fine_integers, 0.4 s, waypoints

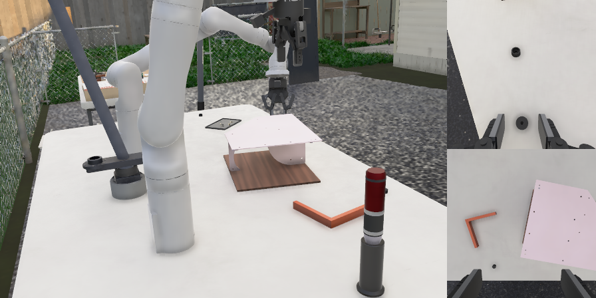R 422 -184 357, 0 0 -100, 0 100 0, 85. L 649 386 57, -22 -45 -86, -90 44 0, 40. Camera -79 -1207 510, 28 91 -32, 95 -31 -6
42163,-18408,35650,5,31391,29,8533,64863,38587,5744,14171,-22629,3820,3993

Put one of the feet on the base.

42161,-18415,35652,8,31392,28,8533,64841,38639,3002,14173,-22629,3830,3995
